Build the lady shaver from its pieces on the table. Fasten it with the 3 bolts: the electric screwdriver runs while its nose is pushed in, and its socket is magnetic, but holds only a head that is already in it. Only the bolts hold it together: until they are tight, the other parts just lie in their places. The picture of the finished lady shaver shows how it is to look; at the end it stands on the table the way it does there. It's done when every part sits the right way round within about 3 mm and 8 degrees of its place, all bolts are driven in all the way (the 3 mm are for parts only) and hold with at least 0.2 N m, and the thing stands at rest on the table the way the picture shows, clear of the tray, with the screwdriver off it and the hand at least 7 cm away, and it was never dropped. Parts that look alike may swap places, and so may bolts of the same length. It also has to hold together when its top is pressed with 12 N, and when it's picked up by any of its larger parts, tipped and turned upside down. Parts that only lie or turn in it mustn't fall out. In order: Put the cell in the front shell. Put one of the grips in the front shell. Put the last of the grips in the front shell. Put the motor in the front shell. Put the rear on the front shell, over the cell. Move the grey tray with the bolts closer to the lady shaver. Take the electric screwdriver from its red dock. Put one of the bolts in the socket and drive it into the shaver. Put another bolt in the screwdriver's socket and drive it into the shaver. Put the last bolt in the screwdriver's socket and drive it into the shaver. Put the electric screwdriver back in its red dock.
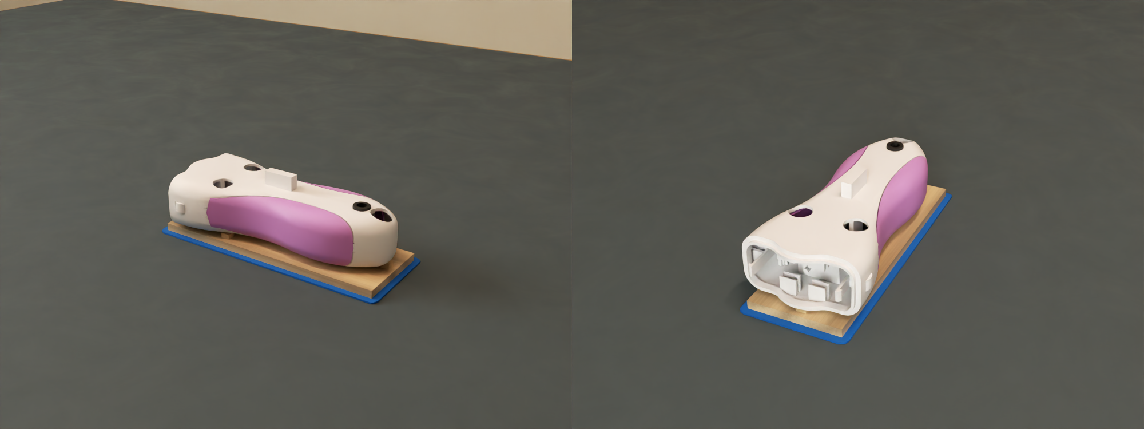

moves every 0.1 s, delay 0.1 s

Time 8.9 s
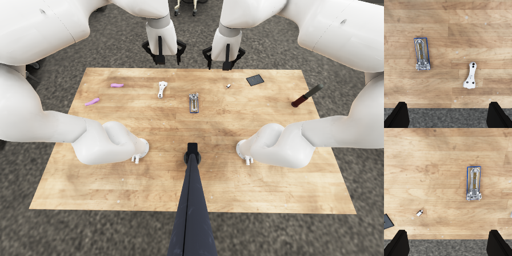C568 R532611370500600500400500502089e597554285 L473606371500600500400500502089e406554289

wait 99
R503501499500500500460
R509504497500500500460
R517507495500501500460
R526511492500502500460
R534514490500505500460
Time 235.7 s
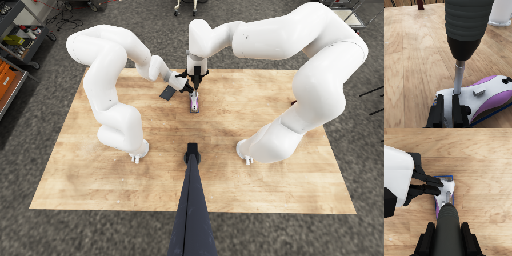C568 R506647383500600500600500499032e571555304 L499679390585542468464500407010e432572341

R499500501
R499500501
R500502499
R500503499
R500503500
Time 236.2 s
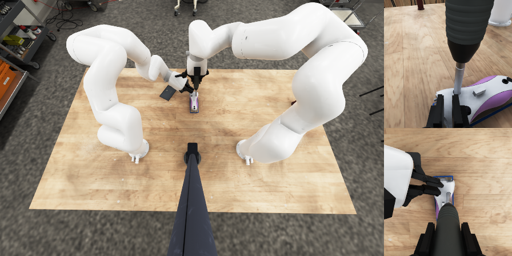C568 R506648383500600500600500499032e571555304 L499679390585542468464500407010e432572341

hold
hold
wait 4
R499499501
R500500500
R500500498
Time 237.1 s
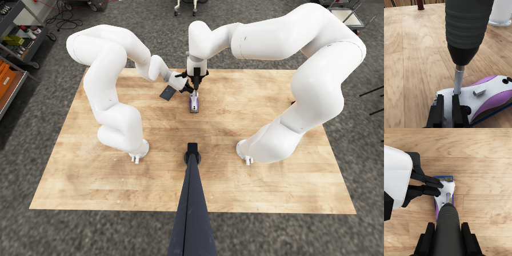C568 R506648383501600499600499499032e570555304 L499679390585542468464500407010e432572341

R501500497
R502500499
R501500501
R500500503
R498500503
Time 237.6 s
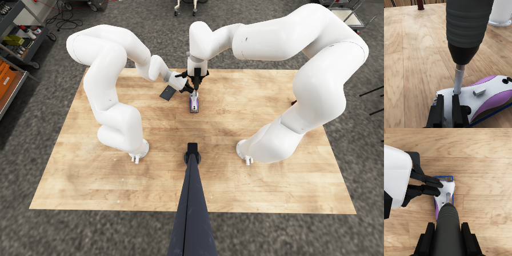C568 R507648383500600499600500500032e571555304 L499679390585542468464500407010e432572341

hold
R499500500
R500500498
hold
R500500500
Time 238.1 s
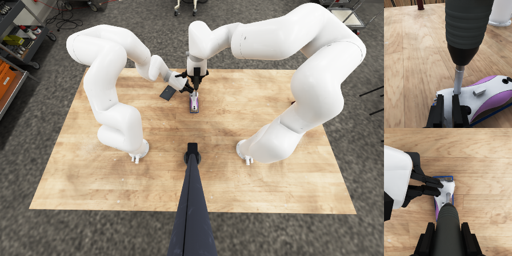C568 R506648383501600500600499499032e571555304 L499679390585542468464500407010e432572341

hold
hold
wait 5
R501500500
R502500499
hold
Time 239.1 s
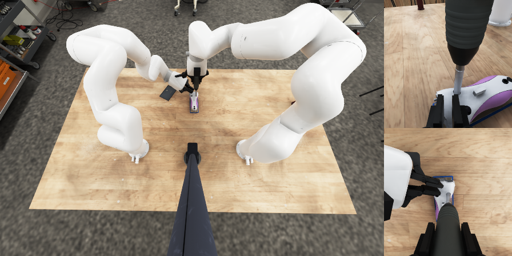C568 R506648383500600500600500500032e571555304 L499679390585542468464500407010e432572341

R500499502
R499499503
R498499502
hold
R500500498
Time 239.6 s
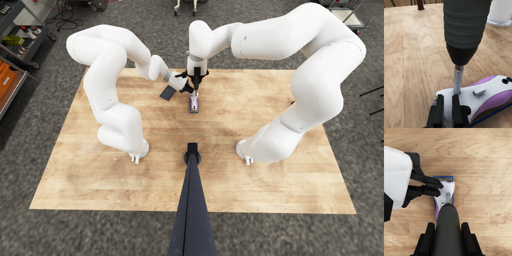C568 R506648383501600499600499499032e570555305 L499679390585542468464500407010e432572341

R501499497
R502499498
R501499500
R500500503
R499500503
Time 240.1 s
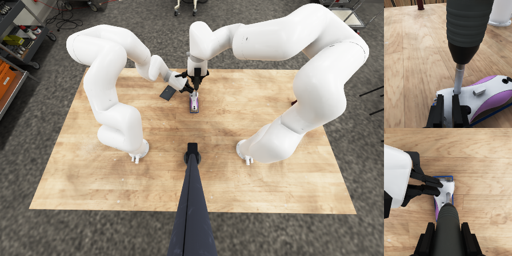C568 R507648383500600500600500500032e571555304 L499679390585542468464500407010e432572341

R500500501
R500500499
hold
hold
hold
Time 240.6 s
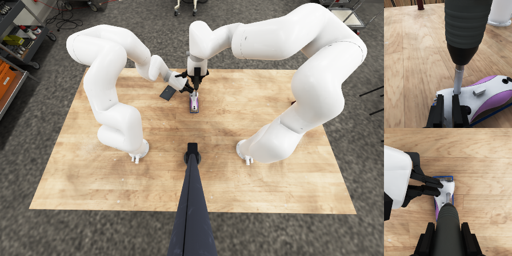C568 R507648383500600499600500500032e571555304 L499679390585542468464500407010e432572341

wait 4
R501500501
R501499502
R500499502
R498499500
R498500498
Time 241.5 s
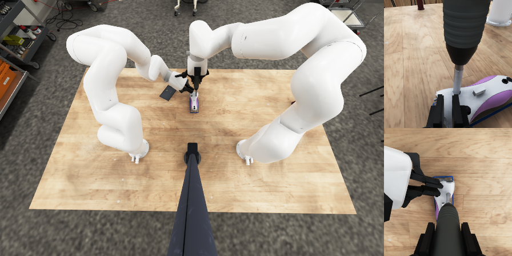C568 R507648383500600499600500499032e570555304 L499679390585542468464500407010e432572341

R499500497
R502500499
R503500501
R503500503
R501501503
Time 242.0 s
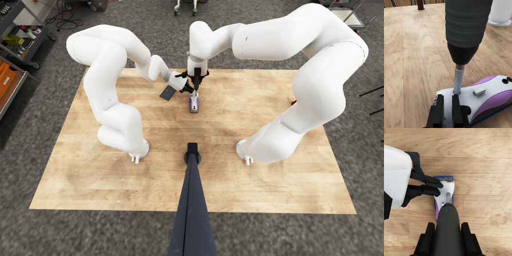C568 R507648383499600499600501500032e571555304 L499679390585542468464500407010e432572341

R499501501
R497501498
hold
R499501500
hold
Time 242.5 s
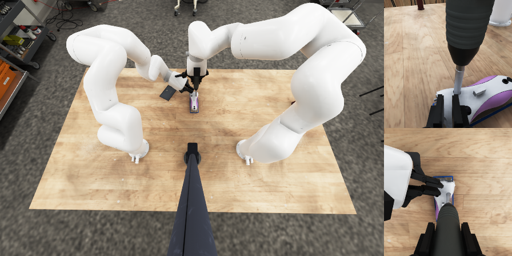C568 R506648383501600499600499500032e570555304 L499679390585542468464500407010e432572341

hold
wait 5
R501501500
R502500500
R502499501
R499499502
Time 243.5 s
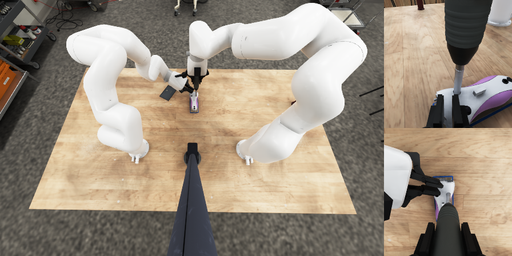C568 R507648383500600499600500500032e571555304 L499679390585542468464500407010e432572341

R498499502
R497499500
R499499498
R502499498
R503499499
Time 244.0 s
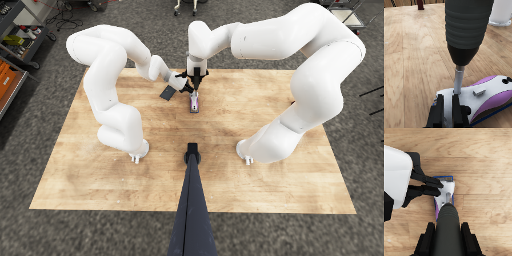C568 R506648383500600500600500500032e571555304 L499679390585542468464500407010e432572341

hold
R500499501
R497500502
R497500502
R499499500
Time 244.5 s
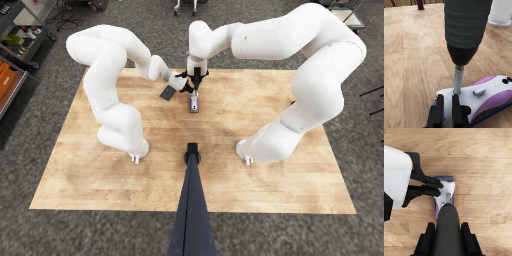C568 R506648383501600499600499499032e570555305 L499679390585542468464500407010e432572341

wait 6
R500500500
hold
R500502500
R500504500
R500505500
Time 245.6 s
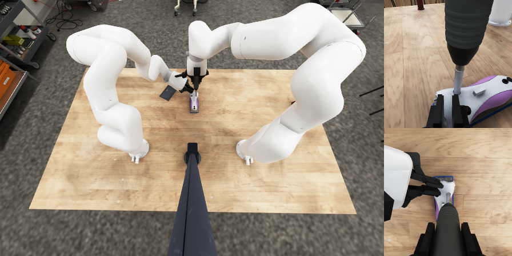C568 R506648383501600499600499499032e570555305 L499679390585542468464500407010e432572341

R501506500
hold
R502505499
R502506498
hold
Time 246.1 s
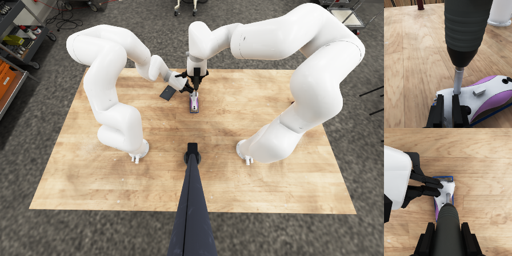C568 R507649383500600499600500500032e571555304 L499679390585542468464500407010e432572341

R501506499
R501506499
hold
R501507499
hold
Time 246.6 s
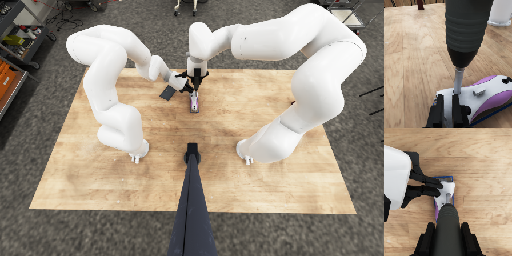C568 R507649383500600499600500500032e571555304 L499679390585542468464500407010e432572341

hold
hold
R501507499
hold
hold
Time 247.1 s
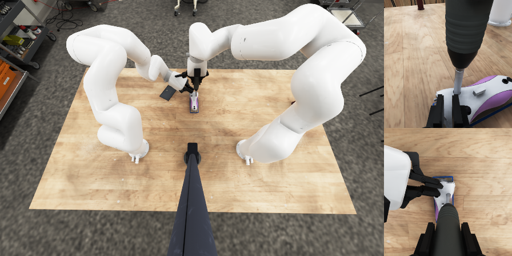C568 R506650383500600499600500500032e570555304 L499679390585542468464500407010e432572341

hold
hold
R501507499
hold
hold
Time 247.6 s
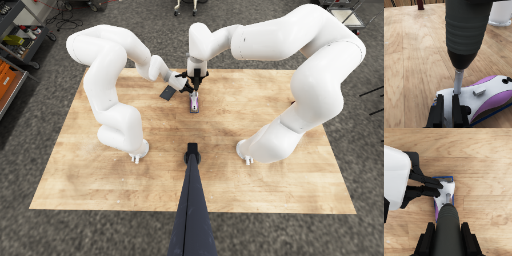C568 R506650383500600499600500500032e570555304 L499678390585542468464500407010e432572341

hold
hold
R501507499
hold
hold
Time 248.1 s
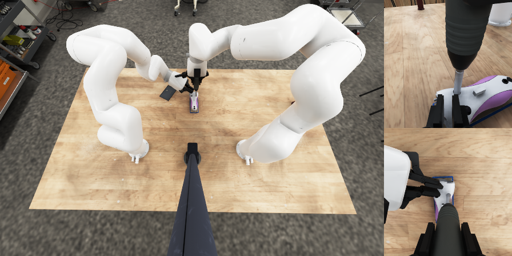C568 R506650383500600499600500500032e570555305 L499679390585542468464500407010e432572341

hold
hold
hold
R501507499
hold
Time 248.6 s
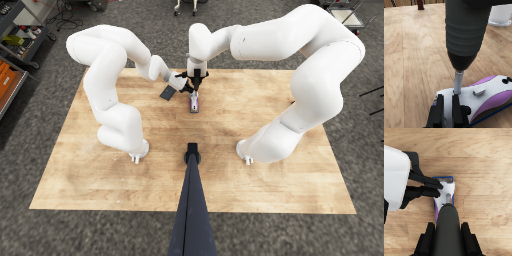C568 R506650383500600499600500500032e570555305 L499679390585542468464500407010e432572341

hold
hold
hold
R501507499
hold
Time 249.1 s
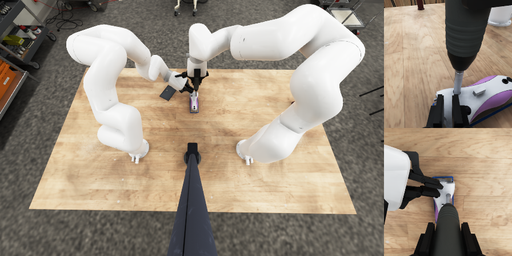C568 R506650383500600499600500500032e570555305 L499678390585542468464500407010e432572341

hold
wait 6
L500501499
R501506499 L501503498
R501505499 L501504497
R500503500 L501504498
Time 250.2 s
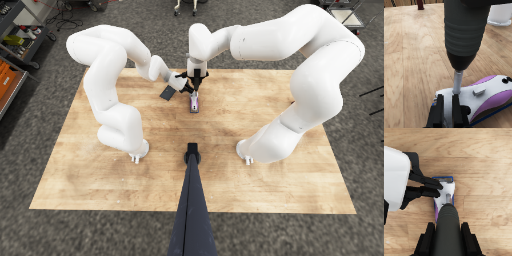C568 R506650383500600499600500500032e570555305 L499679389585542468464500407010e432572342

R499501500
R498499501
R498496500
R499493500
R500487501
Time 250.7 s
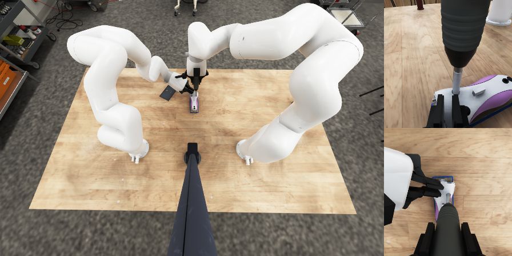C568 R506649383501600499600499499032e570555304 L499679389585542468464501407010e432572342

R500483502
R501489501
hold
hold
hold
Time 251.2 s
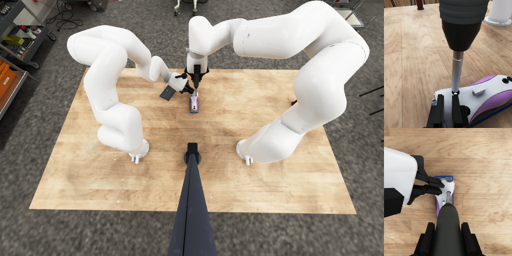C568 R506644383500600499600500499032e571555304 L499679389585542468464501407010e432572342

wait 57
R499494500 L496498501
R497488500500501502500 L491492503
R494480499501502509500 L483483508500500503500
R492478498500504516500 L478478510501500508504
R488477496500507523500 L470483510502499519500
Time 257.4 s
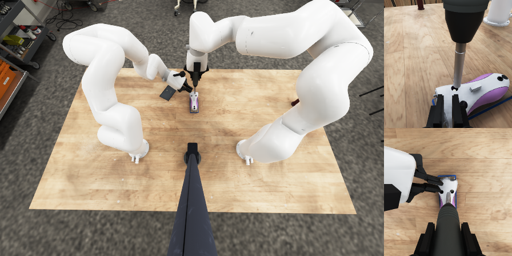C568 R504639383491600500600509497032e576554300 L494675391583545468464499407010e430568338

R485478493499508527500 L464490508502498530500
R486479492499507525500 L465496506503497535500
R488480493499505520500 L467499506505497537496
R491483494499503513500 L470503504505496536500
R495488496499502506500 L471504504507495535500
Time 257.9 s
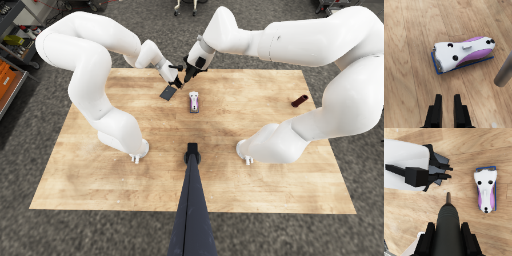C568 R497627379452588502587548486032e585553292 L476671395546585475474487404014e430559322

R498493498 L471506505508495535500
R499497499500500501500 L474507506509495534500
L474510506510495533500
L474514505511495531500
L476518505510496526500
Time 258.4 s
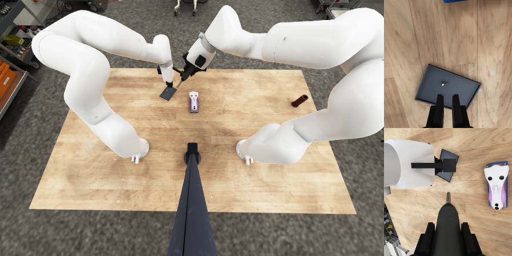C568 R496625378449586502585550485032e586553291 L460675398490599492492492401011e434559319

L480521504508497520500
L486520502505498512500
L493516500
L497508500
L499504499
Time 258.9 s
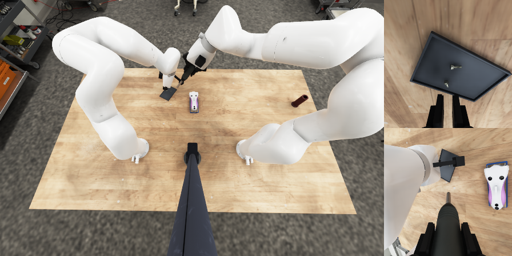C568 R496625378449586502585550485032e586553291 L452684400466594501497500400011e439562322

hold
hold
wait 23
L499503500
L497507500500499501500e507503502
L496510499
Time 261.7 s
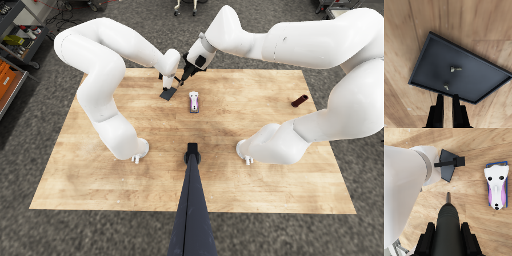C568 R496625378449586502585550485032e586553291 L452685399466594501497500400011e441562323

L498508500
L497507501
L497507500
L498504500
hold
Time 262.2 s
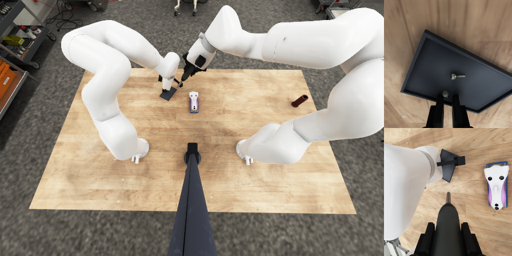C568 R496625378449586502585550485032e586553291 L451689399465594501498500400011e442564324

L499502500500500500495
L499502500500500500495
L499502500500500500495
hold
hold
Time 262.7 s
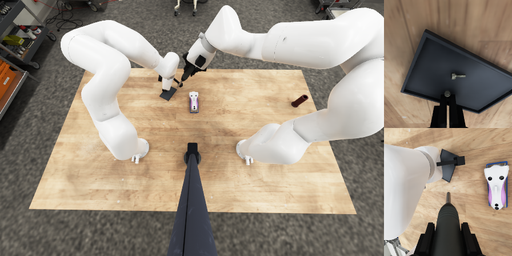C568 R496625378449586502585550485032e586553291 L451689399466594501498500400003e442564324

hold
hold
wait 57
L500500500
L499494500
L500484500500500499500
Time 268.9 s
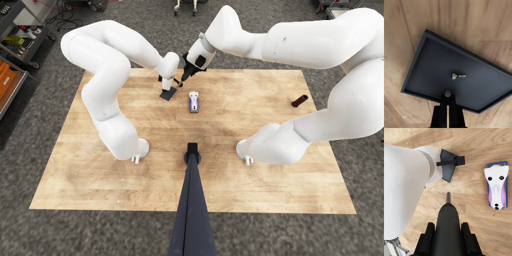C568 R496625378449586502585550485032e586553291 L450689399466594501498500400002e442563323

L502474500500500497500
L505468495499500493500
L510461490499500485500
L514459487499500477500
L517466482499501472500
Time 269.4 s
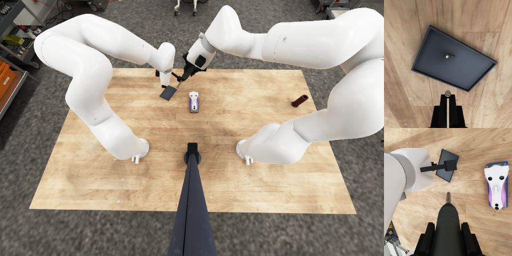C568 R496625378449586502585550485032e586553291 L454672396482598501497500400002e428555311

L520476478499501469500
L522486477498500469500
L522495479498500472500
L522501480499501476500
L518502483500500482500
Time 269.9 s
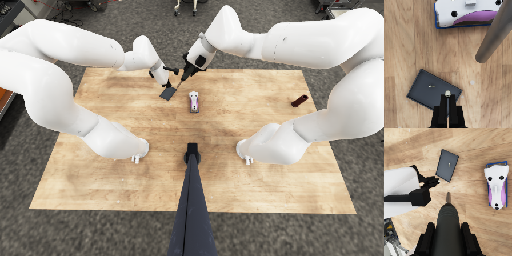C568 R496625378449586502585550485032e586553291 L465663385535594498496500400002e416553299

L513500487500500489500
L508497492500500495500
hold
hold
L500500500
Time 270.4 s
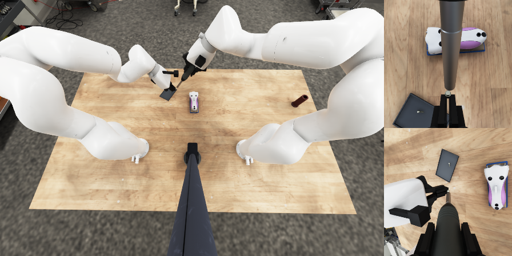C568 R496625378449586502585550485032e586553291 L470662380548588498496500400002e414553297

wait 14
L500499500
L502497500
L504494500
L505494499
L504494498501500500500
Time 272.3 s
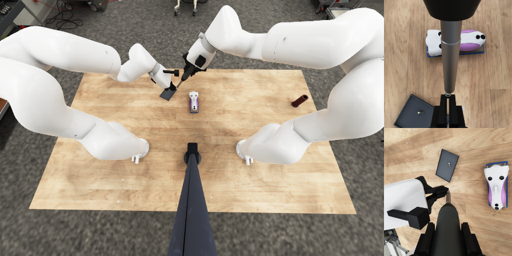C568 R496625378449586502585550485032e586553291 L471660380548588498496500400002e414553296

L503496499
L502497500
L501498500
L501498500
R500499500 L501498500
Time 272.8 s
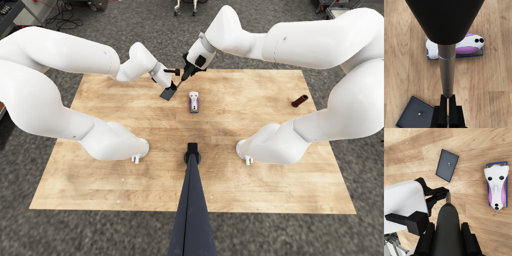C568 R496625378449586502585550485032e586553291 L472659380547588499496501400002e413553295

L501498500
hold
hold
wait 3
R499501500502496500500
R499501500506489500500 L500499500499501500500
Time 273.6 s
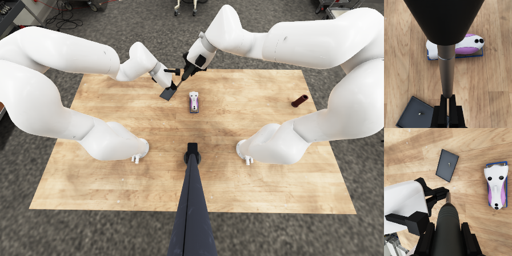C568 R496625379449586502585550487032e586553291 L472659380547588499496501400003e413553295

R499501500509485500500
R500500500509485501500 L500499501
R500500500509485501500 L500500500500500500500
R500500500509484500500
R499499500509484500500 L500500500
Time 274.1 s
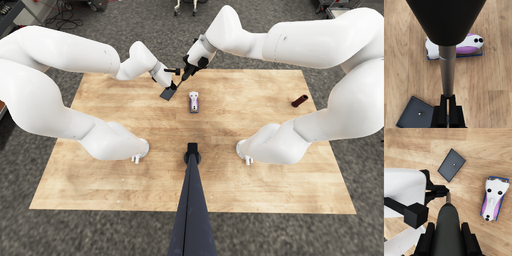C568 R496625378450586501585549521032e586553292 L472659380547588498495500400002e413553295

R500499500509485500500
R499499500507489500500
hold
hold
hold
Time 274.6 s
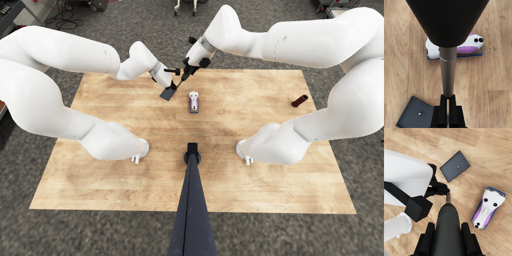C568 R496625379450587502580546539032e586553292 L472659380547588498495500400003e413553295

hold
R500499500499502501500
R500500500495508501500 L501499500
R500499500492513501500
R499499500491515501500
R499499500491516501500 L501500500
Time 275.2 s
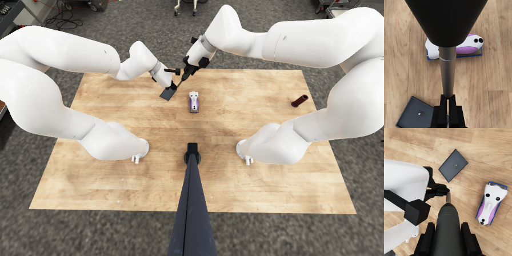C568 R496625379450586501585549520032e586553292 L472659380547588498495500400003e413553295

R499499499491516501500
R499500499492515501500
R500500500491515501500
R500501500492513501500
R500500500496508501500 L500499500
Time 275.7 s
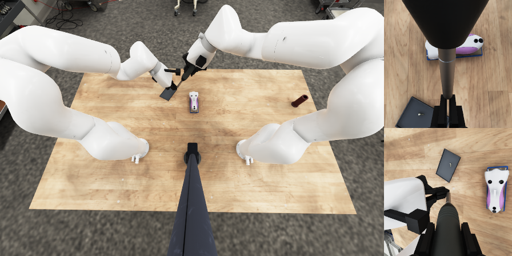C568 R496625379449586502585550486032e586553291 L473659380547588498495500400003e414553295

hold
R500500500
hold
hold
R499500500497505500500 L500499501
R499500500493512500500 L499499502501501499500
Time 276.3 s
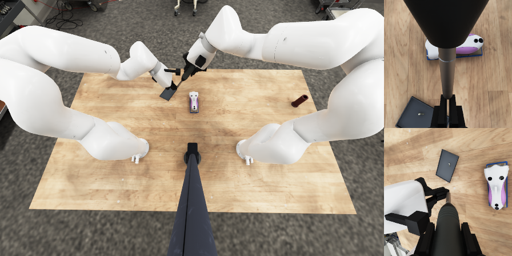C568 R496625378449586502584550481032e586553291 L473659380547588498495500400003e414553295

R499500500491515501500
R500500500491515501500
R500500500491515501500
R499499500491515500500
R500499500491515500500
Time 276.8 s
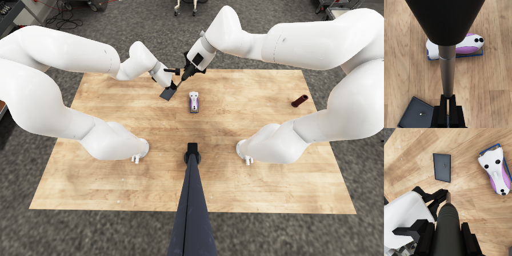C568 R496625379450586503573545449032e585553291 L472659380547588498494501400003e413553295

R500499500491514501500
R500499500494510501500
hold
hold
hold
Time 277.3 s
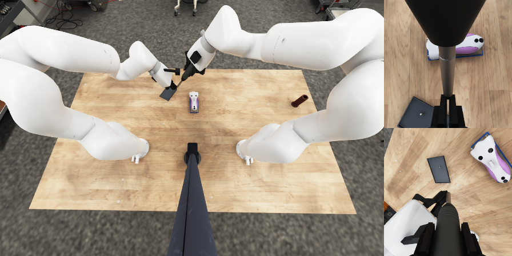C568 R496625379450586503565540435032e585553290 L472659380547588498494501400002e413553295

hold
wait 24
L500501500500500500504
hold
hold
L495500500
